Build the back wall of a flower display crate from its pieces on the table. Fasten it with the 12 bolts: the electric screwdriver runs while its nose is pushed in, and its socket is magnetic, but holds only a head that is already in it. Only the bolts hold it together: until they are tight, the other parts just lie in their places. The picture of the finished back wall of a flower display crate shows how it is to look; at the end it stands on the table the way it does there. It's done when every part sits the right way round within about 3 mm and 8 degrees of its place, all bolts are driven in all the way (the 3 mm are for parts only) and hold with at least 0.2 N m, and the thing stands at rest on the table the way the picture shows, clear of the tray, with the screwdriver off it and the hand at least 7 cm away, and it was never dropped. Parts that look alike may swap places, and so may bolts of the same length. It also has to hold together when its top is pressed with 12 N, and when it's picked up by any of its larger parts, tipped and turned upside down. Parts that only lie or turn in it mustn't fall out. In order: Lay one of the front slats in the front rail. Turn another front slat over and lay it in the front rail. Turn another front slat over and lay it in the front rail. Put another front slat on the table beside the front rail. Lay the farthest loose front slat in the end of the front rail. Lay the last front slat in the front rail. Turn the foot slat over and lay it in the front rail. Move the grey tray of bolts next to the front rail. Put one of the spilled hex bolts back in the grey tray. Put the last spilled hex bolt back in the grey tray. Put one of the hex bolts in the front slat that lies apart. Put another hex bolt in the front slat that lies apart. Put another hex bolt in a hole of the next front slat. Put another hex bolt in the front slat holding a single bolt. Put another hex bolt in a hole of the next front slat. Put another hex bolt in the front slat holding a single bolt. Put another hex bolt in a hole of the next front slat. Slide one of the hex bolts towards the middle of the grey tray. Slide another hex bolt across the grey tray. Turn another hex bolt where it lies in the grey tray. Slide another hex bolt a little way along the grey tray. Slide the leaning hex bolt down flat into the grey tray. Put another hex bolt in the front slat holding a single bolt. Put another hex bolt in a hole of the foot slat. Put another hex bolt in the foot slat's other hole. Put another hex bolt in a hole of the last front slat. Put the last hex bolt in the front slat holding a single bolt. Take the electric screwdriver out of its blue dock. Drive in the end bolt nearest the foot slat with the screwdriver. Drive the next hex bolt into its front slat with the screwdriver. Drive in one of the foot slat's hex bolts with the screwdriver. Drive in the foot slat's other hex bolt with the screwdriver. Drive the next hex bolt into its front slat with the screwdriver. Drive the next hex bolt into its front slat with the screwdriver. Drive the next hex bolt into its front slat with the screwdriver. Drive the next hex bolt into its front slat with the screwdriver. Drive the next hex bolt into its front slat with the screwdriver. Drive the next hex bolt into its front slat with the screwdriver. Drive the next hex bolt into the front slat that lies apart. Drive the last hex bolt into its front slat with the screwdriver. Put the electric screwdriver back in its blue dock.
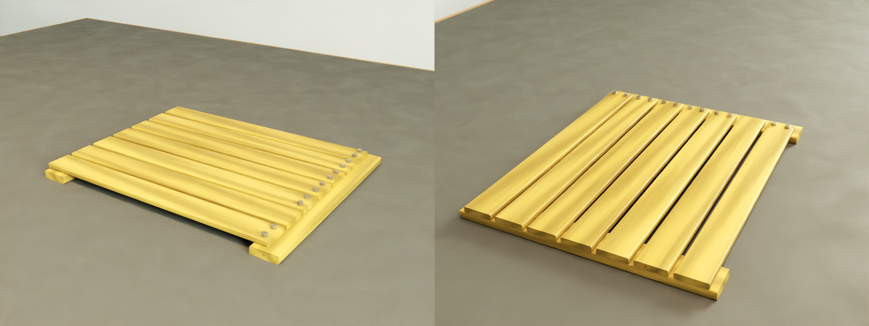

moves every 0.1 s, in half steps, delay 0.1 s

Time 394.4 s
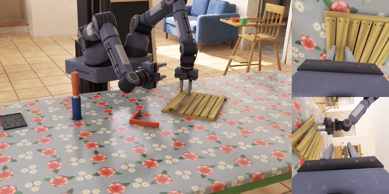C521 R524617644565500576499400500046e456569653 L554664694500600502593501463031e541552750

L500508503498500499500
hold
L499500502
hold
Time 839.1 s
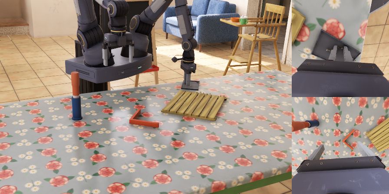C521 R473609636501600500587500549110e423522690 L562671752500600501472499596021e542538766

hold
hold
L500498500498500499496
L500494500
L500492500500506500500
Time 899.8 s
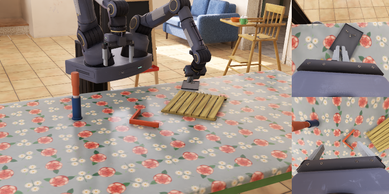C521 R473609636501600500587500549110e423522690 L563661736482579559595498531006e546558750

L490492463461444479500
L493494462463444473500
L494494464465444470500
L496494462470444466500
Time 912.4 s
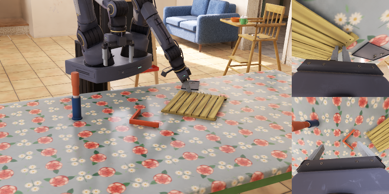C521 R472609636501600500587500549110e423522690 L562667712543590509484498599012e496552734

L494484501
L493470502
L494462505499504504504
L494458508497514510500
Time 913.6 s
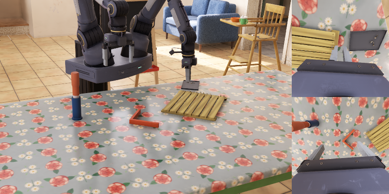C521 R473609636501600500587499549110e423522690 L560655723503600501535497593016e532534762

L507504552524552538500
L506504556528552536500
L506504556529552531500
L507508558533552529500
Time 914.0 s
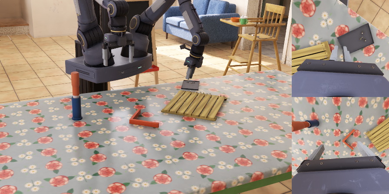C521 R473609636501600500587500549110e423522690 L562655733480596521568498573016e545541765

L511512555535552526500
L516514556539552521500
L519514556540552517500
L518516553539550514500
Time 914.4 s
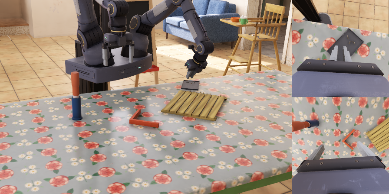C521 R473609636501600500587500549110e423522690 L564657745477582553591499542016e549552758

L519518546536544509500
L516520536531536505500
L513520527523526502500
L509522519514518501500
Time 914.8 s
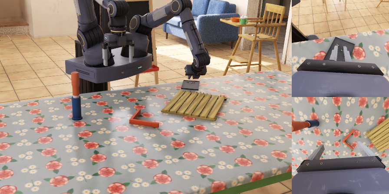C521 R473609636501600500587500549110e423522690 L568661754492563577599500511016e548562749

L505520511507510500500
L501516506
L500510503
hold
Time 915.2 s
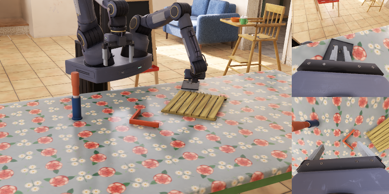C521 R473609636501600500587500549110e423522690 L569665757498557582600500502016e547567745

hold
hold
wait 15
L499500502500500500497
L499502502500496500507
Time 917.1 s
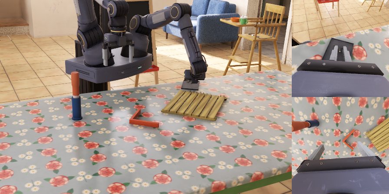C521 R473609636501600500587500549110e423522690 L570666757498557582600500503016e547567745

L498506503500492500500
L498508503500490500500
L496510502500492500500
L497508500
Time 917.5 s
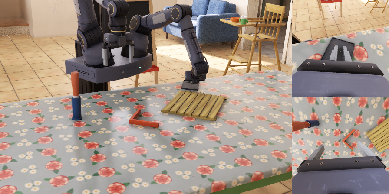C521 R473609636501600500587500549110e423522690 L569667757494557582600500508016e548569745

L499508502500498500500
hold
L500504503
L500504503
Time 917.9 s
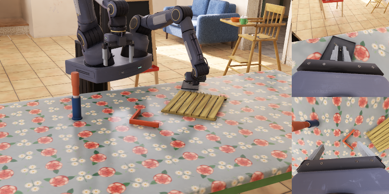C521 R472609636501600500587500549110e423522690 L569669757492557582600500509013e549571745

L499500502
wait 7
L500500503498500499487
hold
hold
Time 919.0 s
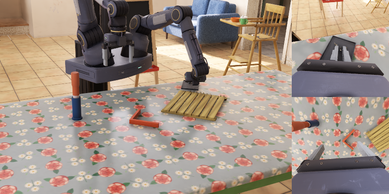C521 R473609636501600500587500549110e423522690 L569669757493557582600499509013e549571745

hold
hold
hold
L500498503
L500492503
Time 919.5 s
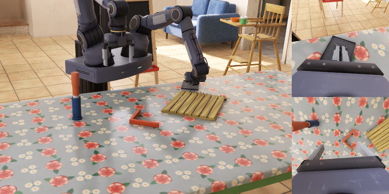C521 R473609636501600500587500549110e423522690 L569669757493557582600499509006e549570745

L500486503
L500482503
L499482502
L499488502
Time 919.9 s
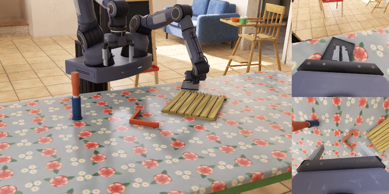C521 R473609636501600500587500549110e423522690 L569667757493557582600499509006e548569746

hold
hold
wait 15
L500496500
L498490499497498500500
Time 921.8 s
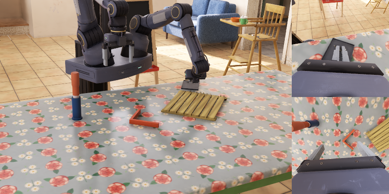C521 R473609636501600500587500549110e423522690 L569665757493557582600499509006e548568746

L495486494493492500500
L491482488487482498500
L487480478478472496500
L482478467469462492500
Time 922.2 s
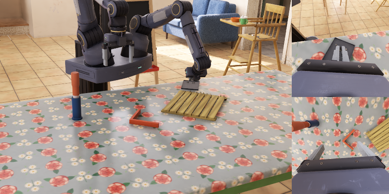C521 R473609636501600500587500549110e423522690 L568662754487563577598499518006e549564748

L479482457464456488500
L478482449459450485500
L479486447459448482500
L482486447459446478500
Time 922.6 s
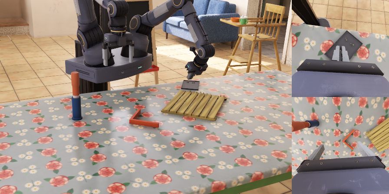C521 R473609636501600500587500549110e423522690 L564659745473582550587499549006e550554757

L485490449463448473500
L487490451465448470500
L490492453469448468500
L491496454472448464500
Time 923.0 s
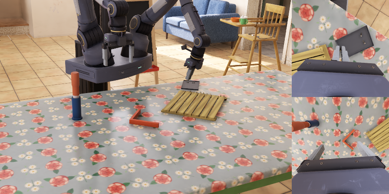C521 R473609636501600500587500549110e423522690 L561657734478596517562501578006e547542766

L490500453477448461500
L490500453479448457500
L493504455485450457500
L494504458488450456500
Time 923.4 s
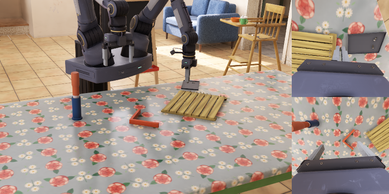C521 R473609636500600500587500549110e423522690 L559657724505600497529501596006e534534764

L496506462492452457500
L497508470497456460500
L497512478499464467500
L495514484499474474500
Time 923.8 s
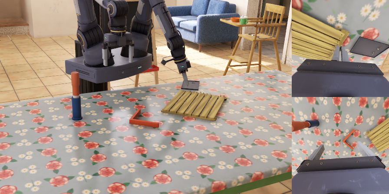C521 R472609636501600500587500549110e423522690 L558659716535594500496502600006e507538746

L497518490499484484500
L498520496
L501516498501498498500
L500512500
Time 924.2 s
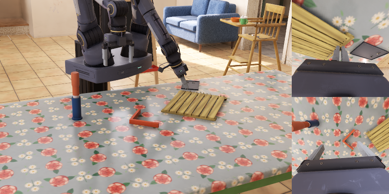C521 R473609636501600500587500549110e423522690 L558663714543590503487503599006e493546737

hold
hold
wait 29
L500502500
L500504500
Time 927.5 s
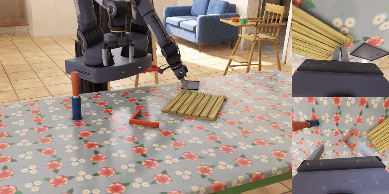C521 R472609636501600500587500549110e423522690 L558664714543590504487502599006e493548736

L500506500
hold
hold
hold
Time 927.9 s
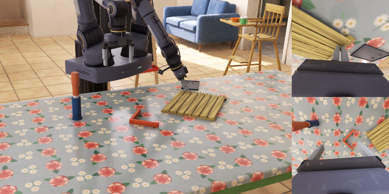C521 R472609636501600500587500549110e423522690 L558665713543590504487502599006e493549735

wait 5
L500502503
L500506503
L500506503
L500506503
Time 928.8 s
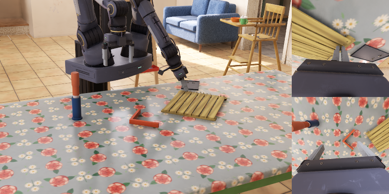C521 R472609636501600500587499549110e423522690 L558666713543590504487502599006e493549735

L500506503
L499506502
L499506502
L499508502
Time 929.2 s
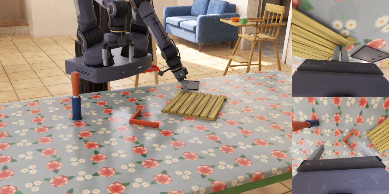C521 R472609636501600500587499549110e423522690 L558667713544590504486502599006e493550735

L500498503
hold
L500500503
hold
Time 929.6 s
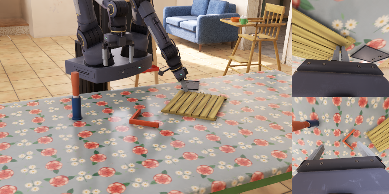C521 R473610636501600500587500549110e423522690 L558667713543590504487502599006e493550735

hold
hold
hold
hold
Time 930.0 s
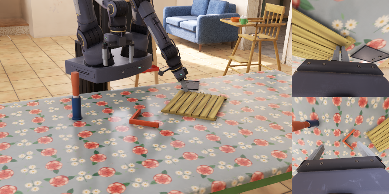C521 R472609636501600500587499549110e423522690 L558667713544590504487502599006e493550735

hold
hold
hold
hold
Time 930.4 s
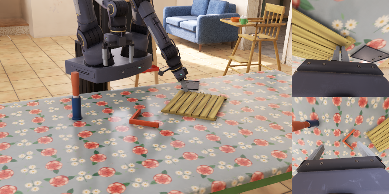C521 R472609636501600500587500549110e423522690 L558667713544590504487502599006e493550735

hold
L499500502500500500514
L499500502500500500506
hold
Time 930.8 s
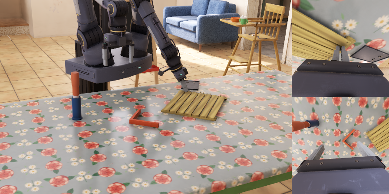C521 R472609636501600500587500549110e423522690 L558667713544590504487502599006e493550735

hold
hold
L499496502
L499488502
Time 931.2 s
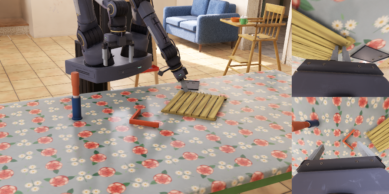C521 R472609636501600500587500549110e423522690 L558667713543590504487502599012e493550735

L496478502499500502500
L493468502498502503504
L494462508498506509500
L495460516498512516500
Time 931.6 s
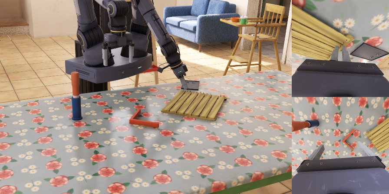C521 R472609636501600500587499549110e423522690 L557662713542591503488503599012e493547737

L499464532499518529500
L501472546499524542500
L505482554502530548500
L507488562505536554500
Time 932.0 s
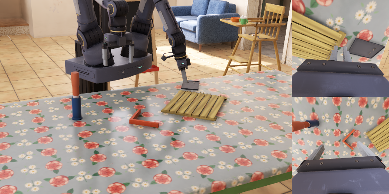C521 R473609636501600500587499549110e423522690 L556655720520598498501502600016e511534751

L509492566509538556500
L509498569510538557500
L509502569516538556500
L509504569521538555500
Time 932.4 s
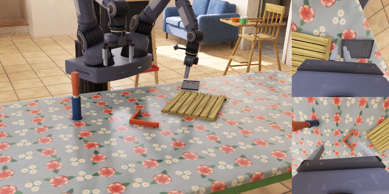C521 R473609636501600500587499549110e423522690 L558654734481598505528501596016e539534770

L509510569525538553500
L513516574527538552500
L513522574529536548500
L514524569531534542500
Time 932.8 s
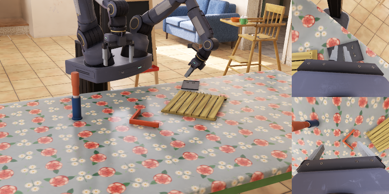C521 R473609636501600500587500549110e423522690 L561657748450581531553500585016e554548769

L512526561530530534500
L512526548524524525500
L506522532515516516500
L504522518508510509500
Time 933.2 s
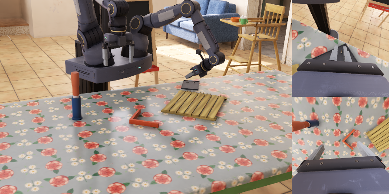C521 R473609636501600500587500549110e423522690 L564662760442560555569500573016e561565763

L501518508505504504500
L499512504
hold
hold
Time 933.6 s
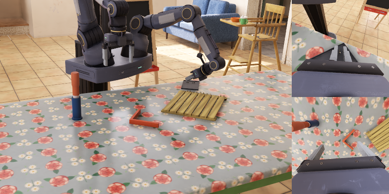C521 R473609636501600500587500549110e423522690 L564665761442557558571500571016e562571761

L499500502
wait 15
L499498502500500500497
L500502500
L500506497500498500507
L500508497
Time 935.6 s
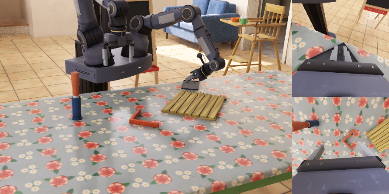C521 R473609636501600500587500549110e423522690 L564666761442557558571499571014e562571761

L500510500
L499510502
L499508502
L499506502
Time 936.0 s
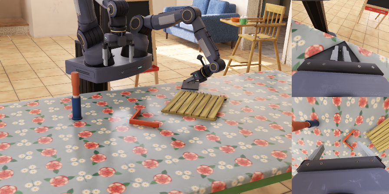C521 R473609636501600500587500549110e423522690 L564668760442557558570499571013e563573760

L499506502
L499506502
L499498502
hold
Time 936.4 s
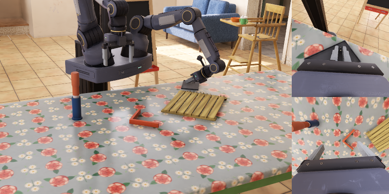C521 R472609636501600500587500549110e423522690 L564669760441557558570499571013e563574760

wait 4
L499500502
hold
L499500502500500500487
hold
hold
hold
